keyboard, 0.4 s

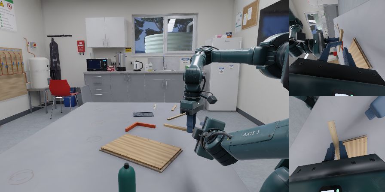R 184 273 708, 0 100 0, -60 0 -80, 15. L 191 241 601, 7 20 98, -33 93 -17, 40. Base. Camera 404, 0 19 98, 100 1 0

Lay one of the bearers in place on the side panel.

R> a31 f17 s7 e26 x15 L> r20 s57 k15 e9 j26
